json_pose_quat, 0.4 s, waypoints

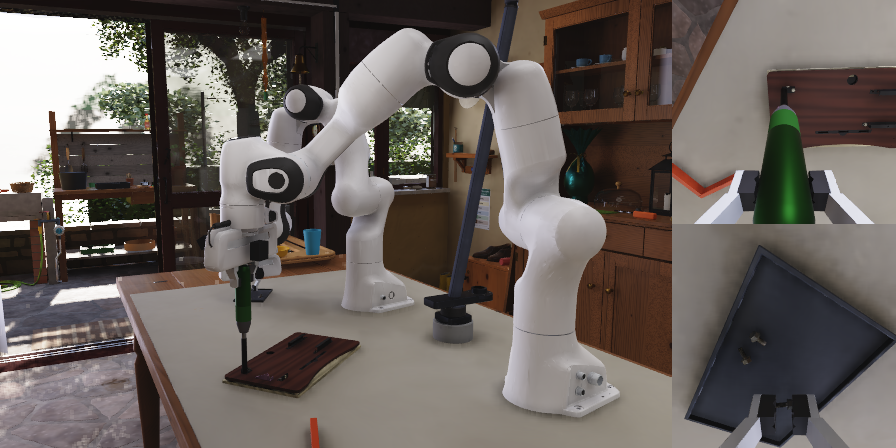R 337 -626 29, 0 0 -100, 100 -1 0, 11. L 548 27 219, 2 -4 -100, -79 -61 1, 33. Camera 863 1145 487, -42 -90 -14, -90 43 -1
{"right": {"position": [0.337, -0.626, 0.029], "rotation": [0.003, 0.709, 0.705, 0.000], "gripper": 0.011}, "left": {"position": [0.548, 0.027, 0.219], "rotation": [0.011, 0.897, -0.442, 0.017], "gripper": 0.033}}

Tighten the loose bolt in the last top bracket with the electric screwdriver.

{"right": {"position": [0.330, -0.655, 0.029], "rotation": [0.003, 0.613, 0.790, 0.003], "gripper": 0.009}, "left": {"position": [0.548, 0.027, 0.218], "rotation": [0.007, 0.897, -0.441, 0.015], "gripper": 0.000}}
